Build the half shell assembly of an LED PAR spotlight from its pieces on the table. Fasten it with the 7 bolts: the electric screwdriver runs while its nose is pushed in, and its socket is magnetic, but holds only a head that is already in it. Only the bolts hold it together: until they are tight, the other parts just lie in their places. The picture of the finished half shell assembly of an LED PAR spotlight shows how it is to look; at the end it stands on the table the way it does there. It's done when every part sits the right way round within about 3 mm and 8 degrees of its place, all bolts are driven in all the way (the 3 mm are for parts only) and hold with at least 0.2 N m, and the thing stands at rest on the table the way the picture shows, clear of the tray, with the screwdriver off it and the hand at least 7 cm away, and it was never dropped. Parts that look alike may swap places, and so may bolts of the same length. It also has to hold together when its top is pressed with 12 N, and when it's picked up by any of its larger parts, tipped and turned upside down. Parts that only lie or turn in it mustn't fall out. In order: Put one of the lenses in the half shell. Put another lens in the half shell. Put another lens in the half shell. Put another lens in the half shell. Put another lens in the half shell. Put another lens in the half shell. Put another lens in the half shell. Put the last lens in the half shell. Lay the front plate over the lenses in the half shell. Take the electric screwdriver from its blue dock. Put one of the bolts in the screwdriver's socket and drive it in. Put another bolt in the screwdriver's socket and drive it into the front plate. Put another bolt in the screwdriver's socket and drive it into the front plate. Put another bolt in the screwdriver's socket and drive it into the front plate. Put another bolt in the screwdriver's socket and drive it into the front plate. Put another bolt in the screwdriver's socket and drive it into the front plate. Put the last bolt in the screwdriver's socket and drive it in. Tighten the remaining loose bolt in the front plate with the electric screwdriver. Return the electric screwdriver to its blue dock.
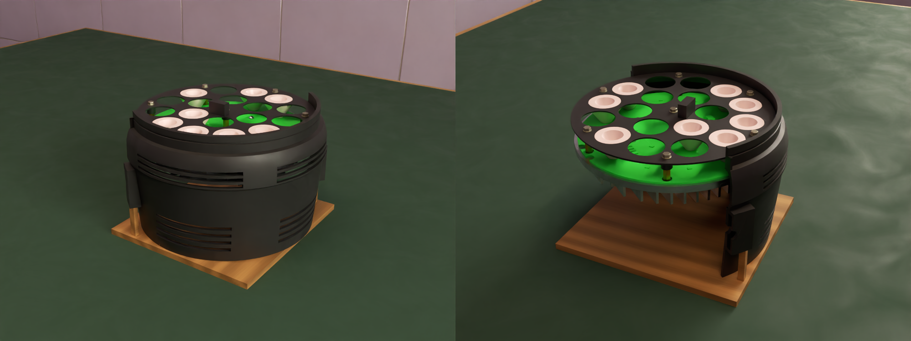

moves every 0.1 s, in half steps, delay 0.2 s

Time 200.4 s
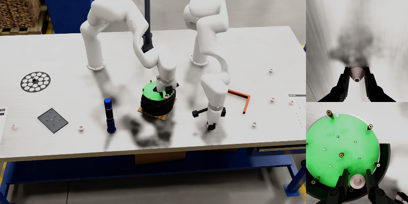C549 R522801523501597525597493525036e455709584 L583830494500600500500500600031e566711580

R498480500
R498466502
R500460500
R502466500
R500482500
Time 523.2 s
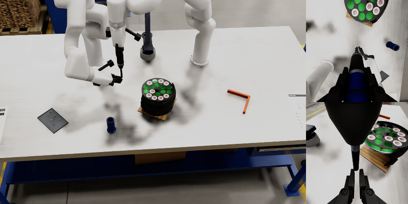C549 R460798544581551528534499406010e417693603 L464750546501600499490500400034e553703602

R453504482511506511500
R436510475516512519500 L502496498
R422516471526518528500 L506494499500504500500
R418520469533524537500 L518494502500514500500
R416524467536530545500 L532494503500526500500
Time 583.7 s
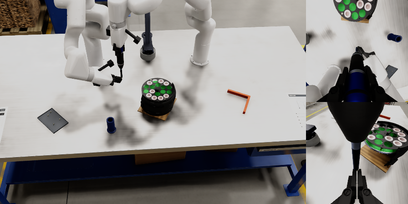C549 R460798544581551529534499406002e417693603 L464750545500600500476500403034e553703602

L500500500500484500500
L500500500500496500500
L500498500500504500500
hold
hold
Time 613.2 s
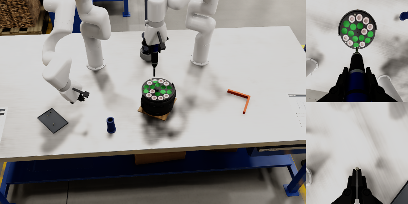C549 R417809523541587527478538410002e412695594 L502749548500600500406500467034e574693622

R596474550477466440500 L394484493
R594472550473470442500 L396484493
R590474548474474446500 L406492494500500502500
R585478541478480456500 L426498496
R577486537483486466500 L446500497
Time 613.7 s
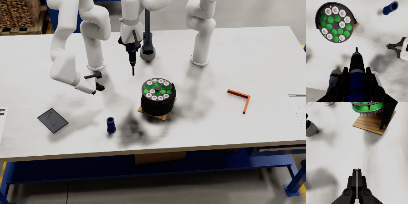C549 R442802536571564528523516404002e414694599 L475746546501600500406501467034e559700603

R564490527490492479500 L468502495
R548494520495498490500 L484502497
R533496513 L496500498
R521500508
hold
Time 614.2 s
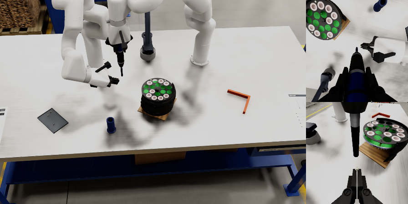C549 R459799543581551529534499406002e416693602 L464747545500600500406500467034e553704599

hold
hold
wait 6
L500500500
L498502500
L500506500
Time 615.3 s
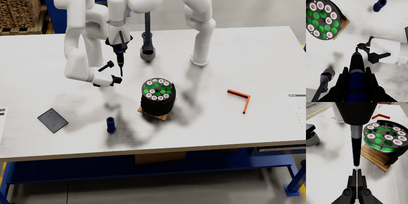C549 R460799544581551528533499406002e417693602 L464747545500600500406500467034e554704599

L500508500
R500498500 L500508500
L500508500
L500508500
L500506500
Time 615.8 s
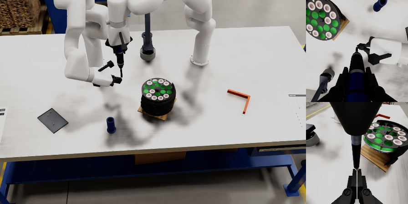C549 R460799544581551528533499406002e417693603 L464749545500600500406500467034e554703599

R500498500 L500498500
hold
hold
hold
hold
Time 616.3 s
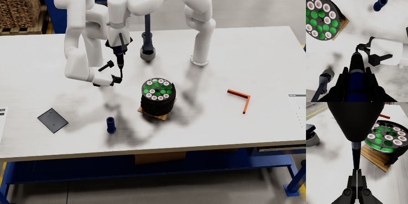C549 R460799544581551528533499406002e417693603 L464750545499600500406500467034e554703599

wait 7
L500498498
L500498498500492500500
L500498498500480500500
L500498500500470500500
L500498500500464500500
L500498500500462500500
L500498500500460500500
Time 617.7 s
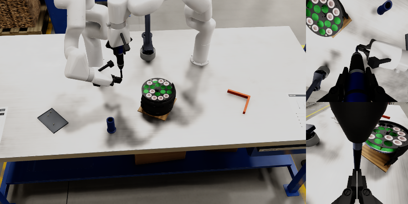C549 R460798544581551528533499406002e417693603 L464750545499600500414500449034e554703599

L500498500500460500500
L500498502500460500500
L500498502500460500500
L500498500500460500500
L500500500500460500500
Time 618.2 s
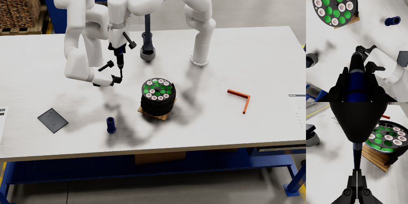C549 R460798544581551528533499406002e417693603 L464750545500600500438500422034e554703600

L500500500500460500500
L500498500500460500500
L500498502500460500500
L500498500500460500500
L500498500500462502500
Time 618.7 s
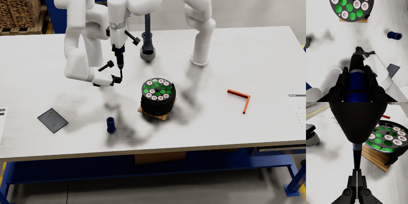C549 R460798544581551528534499406002e417693603 L464750545500600500470500405034e553703601

L500496500500468500500
L500496500500478500500
L500498500500492500500
L500498500500504502500
hold
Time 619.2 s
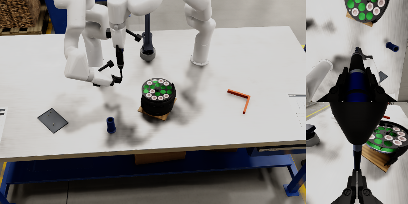C549 R460798544581551528533499406002e417693603 L464750545500600500493500400034e553703601

L500498500500504500500
hold
R500500500
hold
hold
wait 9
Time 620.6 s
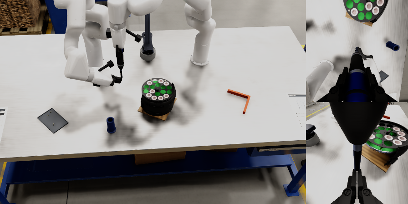C549 R460798544581551528533499406002e417693603 L464751545500600500490500400034e553703601

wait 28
R500502500500500500514
R500502500500500500503
hold
R494500498
R484500495
R473500488504504502500
R463502485512508505500
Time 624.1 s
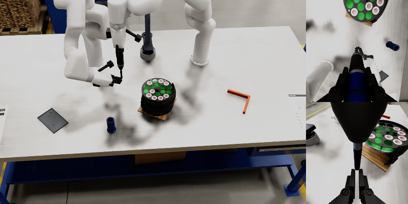C549 R459799543581551528533499406008e416693602 L464751545500600500490500400034e553703601

R456504480521514508500
R454506478531520511500 L504496496500504500500
R456508476543526516500 L515494489500512500500
R460510477550532520500 L530494478500524500500
R460510477554536523500 L547494466500538502500
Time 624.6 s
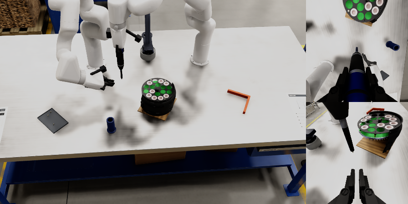C549 R448800538581552528518523404008e413694596 L465750544500600500486500401034e554703601

R460508475556538523500 L560496457500550500500
R462508475554538523500 L571496446500558500500
R464508475554538525500 L575500442500564500500
R464510475554538525500 L582500437500566500500
R464510477552540524500 L579500438500568500500
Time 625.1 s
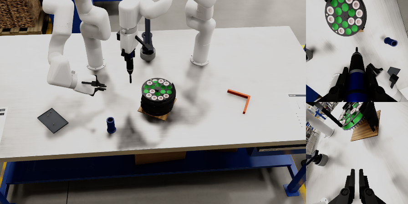C549 R438802532579555527479566428008e409696591 L481750532500600500444500417034e561700602

R464510477552542526500 L573500444498564500500
R466508475550542526500 L567504447498556500500
R464510475550544526500 L556508459500546500500
R464510477548544526500 L541506467500534500500
R464510477546544526500 L521504484500520500500
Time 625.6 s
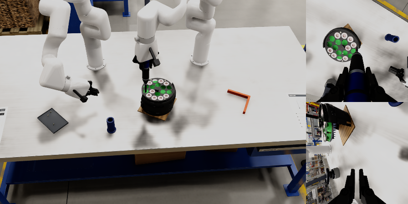C549 R428805525576560525444580479008e408698587 L500752518499600500410499457034e566699601

R462512477548546526500 L511504491500510500500
R460512477546548526500
R462510475542548528500
R462510473542552528500
R464510475540552527500 L500496500500502500500
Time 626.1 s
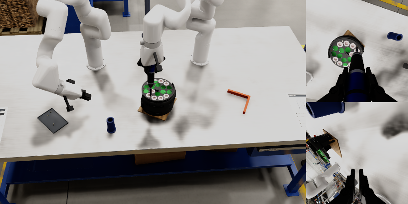C549 R419808519570568520430561536008e407699584 L503753516499600500406499466034e567699600

R462510477538552525500
R462506475536554525500
R462508475536556525500
R466510475534556525500
R464510475532558525500
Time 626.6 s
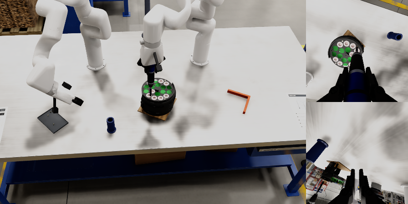C549 R409810512562577514450526583008e407700583 L503753516499600500406499467034e567699600

R462508477528560524500
R464506475524560524500
R464510475524562524500
R466510475520564522500
R464512475518566522500
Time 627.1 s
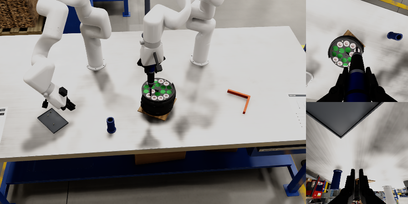C549 R399812506549587505499495600008e408699583 L503753516499600500406499467034e567699600

R460510475516568521500
R464514475514568519500
R462512475510568519500
R462512475507568517500
R462508475503568516500
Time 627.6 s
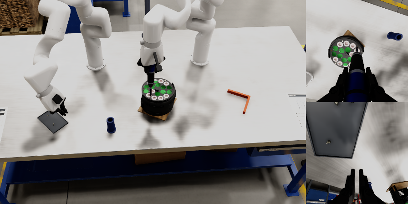C549 R389816499532594493557487581008e410699583 L503753516499600500406499467034e567699600

R462512479501570514500
R464510477499568514500
R466512477495564512500
R474518480493554509500
R475526486493544507500
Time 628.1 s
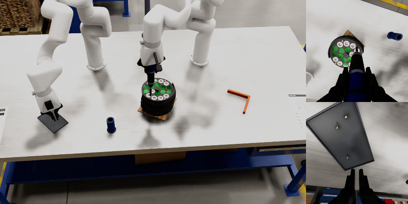C549 R380818493512597479594495533008e413700581 L503753516499600500406499467034e567699600

R487528491496530506500
R492528495496516504500
R496524500498508502500
R498518500
hold
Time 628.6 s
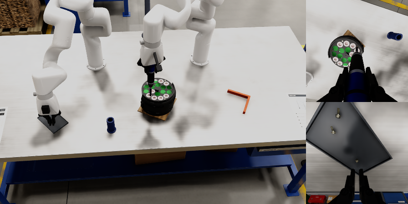C549 R376825491503596474600500509008e414703576 L503753516499600500406499467034e567699600

R502504500
hold
hold
hold
hold
hold
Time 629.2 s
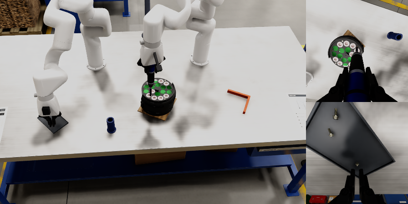C549 R376826490503596474600500509008e414703575 L503753516499600500406499467034e567699600

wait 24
L498500500
L498502500
L498506502
L498508502
L498506500
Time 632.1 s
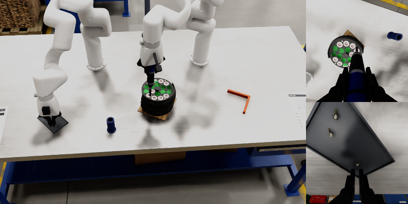C549 R376826490503596474600500509008e414703575 L503754516499600500406500467034e567699600

L500506500
L500506500
L500506500
L500502500
L500504500
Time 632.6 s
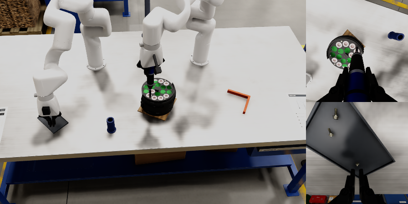C549 R376826490503596474600500509008e414703575 L502756516499600500406499467034e567699600

L500504500
L500504500
hold
L500498500
hold
hold
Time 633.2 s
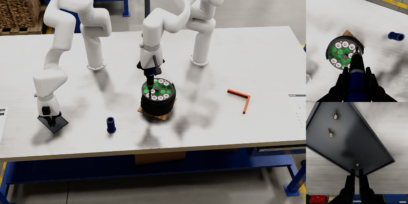C549 R376826490503596474600500509008e414703575 L502757516499600500406499467034e567699600

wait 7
L500500500
L500504500
L500508500
L502510502
L502512502
L502512502
L502512502
L502512502
L502512502
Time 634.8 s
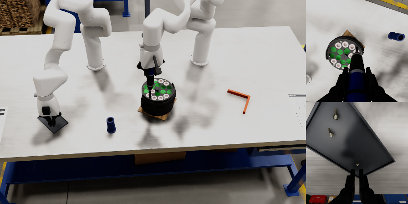C549 R376826490503596474600500509008e414703575 L502758516499600500406499467034e568699601

L502514502
L502514502
hold
hold
hold
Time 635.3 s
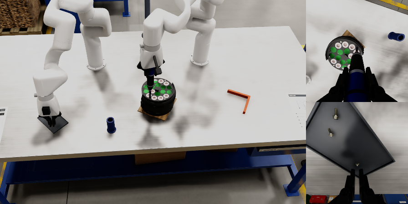C549 R376826490503596474600500509008e414703575 L503758516499600499406499467034e568698601

hold
hold
R500504500
R500510500 L502514502
R500514500 L502516502
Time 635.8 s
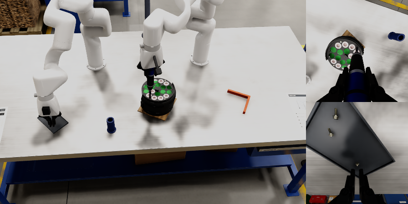C549 R376826490503596474600500509008e414703575 L503758516499600499406499467034e568698601

R500514500500502500500
R500512500
R502508500
R500502500
L500514502
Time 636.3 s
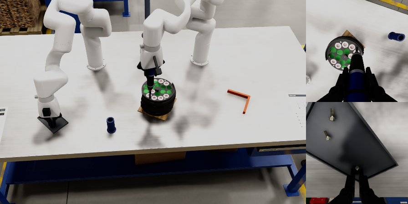C549 R376829491502596474600500508008e414704573 L503758516499600499406499467034e568698601

L500516502
hold
hold
hold
R500502500500500500495
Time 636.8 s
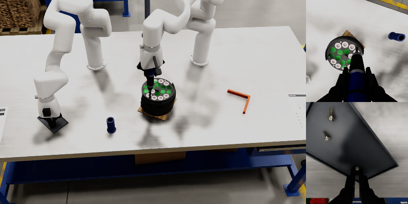C549 R376829490502596474600500508008e414704573 L502759516499600499406499467034e568698601

L502516502
hold
hold
hold
hold
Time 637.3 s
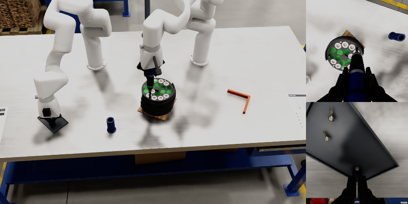C549 R376829490502596474600500508002e414704573 L502759516499600499406499467034e568698601

hold
hold
hold
hold
L502516502
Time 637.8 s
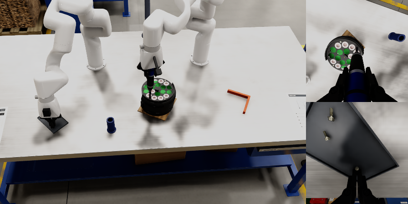C549 R376829490502596474600500508002e414704573 L502759516499600499406499466034e568698601

hold
hold
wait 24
R500498500
R500490500 L502514500
R502478500500498500500 L500510500
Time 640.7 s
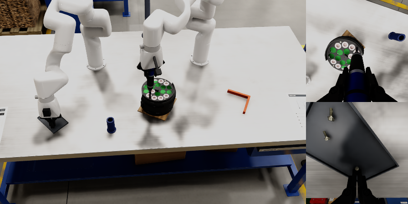C549 R376829490502596474600500508002e414704573 L502759516499600499406499467034e568698601

R502466500500494500500 L500506500
R508462505502486500500 L498498502
R511462507502474502500 L498488502
R521466512502460502500 L494478505
R529476518504446502500 L487466511
